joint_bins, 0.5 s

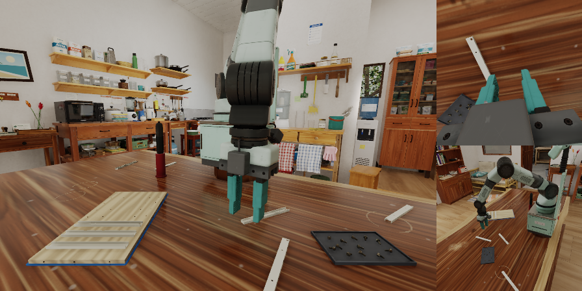R joints -46 54 -17 96 25 34 16, 427 258 95, 0 -1 -100, -2 -100 1, 38. Camera 739 405 270, -82 -55 -16, -56 83 1

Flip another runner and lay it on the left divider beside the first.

112 136 134 115 121 131 129 104
